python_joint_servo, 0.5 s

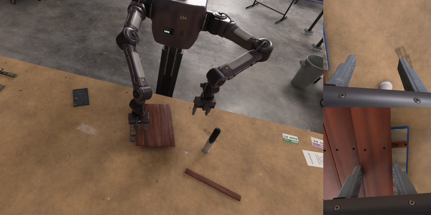R joints 85 -1 -128 42 -56 28 -53, 601 -56 55, -4 9 -100, 27 -96 -9, 47. L joints 95 55 -110 105 -74 -2 -25, 455 263 143, 0 1 -100, -26 97 0, 68. Torso joints 760. Base. Camera 1227 84 1038, -64 -4 -77, -21 97 12
right.servo_j([1.483, -0.017, -2.235, 0.742, -0.972, 0.481, -0.921])
right.gripper.move(0.047)
left.servo_j([1.654, 0.953, -1.919, 1.833, -1.289, -0.030, -0.436])
left.gripper.move(0.068)
torso.move(0.760)
base.move(0.000, 0.000, 0.000)

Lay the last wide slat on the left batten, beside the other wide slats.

right.servo_j([1.461, -0.031, -2.247, 0.709, -0.964, 0.489, -0.925])
right.gripper.move(0.040)
